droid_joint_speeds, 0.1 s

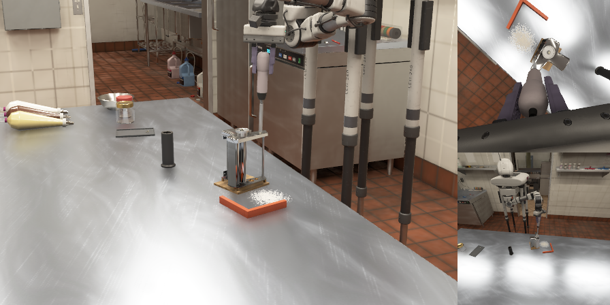R joints -99 106 79 89 76 97 127, 582 428 349, 6 5 -100, 87 -50 3, 35. Torso joints 670. Base. Camera 1281 1997 648, -34 -89 -30, -93 36 -1

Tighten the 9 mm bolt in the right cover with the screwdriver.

[-0.04, -0.16, -0.04, -0.28, -0.15, 0.03, 0.26, 0.77, 0.000, 0.000, 0.000, 0.00]
